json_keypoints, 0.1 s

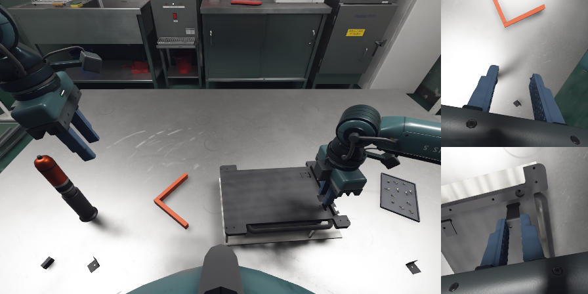R 402 -258 879, -5 -6 -100, -100 -6 5, 16. L 402 249 1049, 5 -17 -99, -97 -26 0, 40. Base. Head 0 44. Camera 111 0 1324, 72 0 -69, 0 -100 0
{"right": {"points": [407.3, -251.2, 999.1, 419.6, -256.7, 878.5, 383.7, -258.9, 880.4]}, "left": {"points": [396.7, 269.1, 1166.8, 373.3, 241.4, 1048.5, 431.3, 257.1, 1048.6]}, "base": [0.0, 0.0, 0.000], "head": [0.001, 0.767]}

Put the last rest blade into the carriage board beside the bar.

{"right": {"points": [409.3, -249.2, 993.1, 413.8, -255.2, 872.9, 393.5, -256.5, 874.0]}, "base": [-0.1, -0.1, 0.000]}
